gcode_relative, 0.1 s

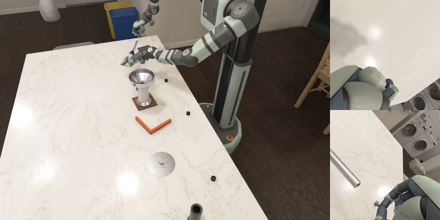R 449 -314 927, 1 -6 -100, 93 -36 3, 0, tips 15 35 90, 16 45 91, 5 37 53, -8 37 46. L 609 -146 878, 93 -26 25, -16 31 94, 0, tips 31 -53 87, 16 -31 65, 5 -27 61, -7 -24 58. Base. Camera 732 1052 1613, -23 -68 -70, -95 32 -1

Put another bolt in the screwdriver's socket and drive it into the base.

T1 G91 G1 X1.3 Y4.9 Z-1.6 A0.2 B0.0 C-0.8 S0.0
T2 G91 G1 X-0.5 Y1.2 Z2.0 A-1.9 B-1.9 C0.8 S0.0
